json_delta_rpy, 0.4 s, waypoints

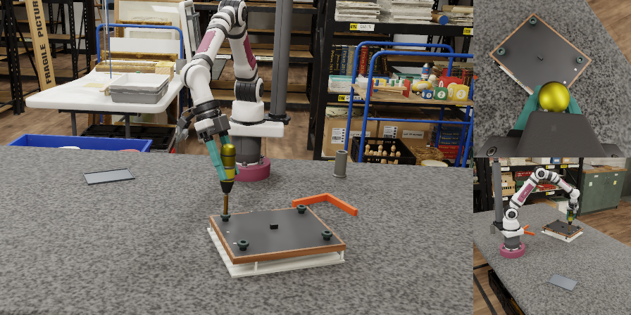R 469 -31 177, 26 37 -89, 82 -57 0, 36. Camera 1596 27 608, -94 -3 -33, -5 100 4

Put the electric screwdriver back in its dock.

{"arm": {"position": {"x": 0.1, "y": 0.4, "z": 4.4}, "rotation": {"roll": 0.0, "pitch": 0.1, "yaw": 2.3}, "grip": 0.00}}
